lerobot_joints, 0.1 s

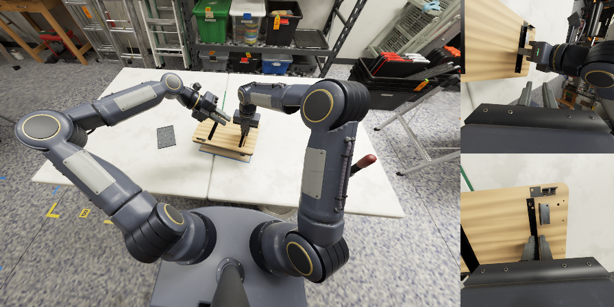R joints -25 51 -2 78 -20 61 45, 524 -18 111, 0 -1 -100, -18 -98 1, 10. L joints 46 46 73 97 -16 56 -155, 468 68 245, 0 -79 -62, 0 -62 79, 21. Torso joints 456. Base. Camera 42 8 695, 52 5 -85, 10 -100 0
{"right_j1.pos": -25.3, "right_j2.pos": 50.7, "right_j3.pos": -2.2, "right_j4.pos": 78.0, "right_j5.pos": -19.8, "right_j6.pos": 61.5, "right_j7.pos": 45.2, "right_grip.pos": 9, "left_j1.pos": 45.7, "left_j2.pos": 46.5, "left_j3.pos": 73.4, "left_j4.pos": 97.0, "left_j5.pos": -16.3, "left_j6.pos": 56.3, "left_j7.pos": -155.3, "left_grip.pos": 19, "t1.pos": 455.6, "forward.pos": 0.0, "left.pos": 0.0, "turn_left.pos": 0.0}

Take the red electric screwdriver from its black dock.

{"right_j1.pos": -25.2, "right_j2.pos": 50.7, "right_j3.pos": -2.2, "right_j4.pos": 78.0, "right_j5.pos": -19.8, "right_j6.pos": 61.6, "right_j7.pos": 45.1, "right_grip.pos": 19, "left_j1.pos": 45.7, "left_j2.pos": 46.5, "left_j3.pos": 73.4, "left_j4.pos": 97.0, "left_j5.pos": -16.3, "left_j6.pos": 56.2, "left_j7.pos": -155.3, "left_grip.pos": 19, "t1.pos": 455.7, "forward.pos": 0.0, "left.pos": -0.1, "turn_left.pos": 0.0}
